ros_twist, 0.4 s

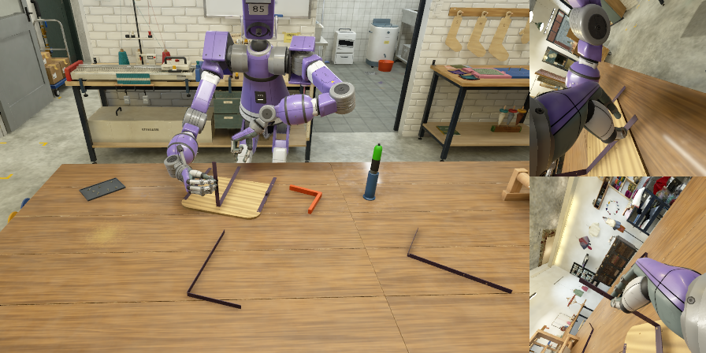R 669 -50 891, 6 100 6, 100 -6 -5, 0, tips 15 40 124, 21 53 125, 4 52 126, -12 52 121. L 396 -18 845, 34 -2 -94, 9 100 1, 10, tips 15 -29 124, 16 -64 126, 7 -43 74, -10 -41 66. Base. Camera 1711 301 1547, -85 -14 -50, -17 99 2

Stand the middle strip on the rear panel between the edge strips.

right_twist: {linear: {x: 0.000, y: 0.001, z: -0.014}, angular: {x: 0.01, y: -0.03, z: 0.01}}
right_gripper: {position: 0.000}
right_thumb: {thumb_x: 0.000, thumb_y: 0.000, thumb_z: 0.000}
right_index: {index_x: 0.000, index_y: 0.000, index_z: 0.000}
right_middle: {middle_x: 0.000, middle_y: 0.000, middle_z: 0.000}
right_ring: {ring_x: 0.000, ring_y: 0.000, ring_z: 0.000}
left_twist: {linear: {x: 0.000, y: 0.000, z: 0.000}, angular: {x: 0.00, y: 0.00, z: 0.00}}
left_gripper: {position: 0.010}
left_thumb: {thumb_x: 0.000, thumb_y: 0.000, thumb_z: 0.000}
left_index: {index_x: 0.000, index_y: 0.000, index_z: 0.000}
left_middle: {middle_x: 0.000, middle_y: 0.000, middle_z: 0.000}
left_ring: {ring_x: 0.000, ring_y: 0.000, ring_z: 0.000}
cmd_vel: {linear: {x: 0.000, y: 0.000}, angular: {z: 0.000}}
